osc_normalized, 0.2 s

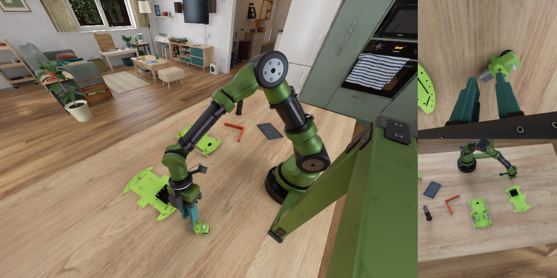R 197 356 56, -36 18 -92, -92 -23 31, 26. Camera 37 439 553, 50 -54 -67, -73 -68 0

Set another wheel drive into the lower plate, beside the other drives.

[-0.011, -0.068, 0.015, 0.185, -0.014, 0.257, 0.44]
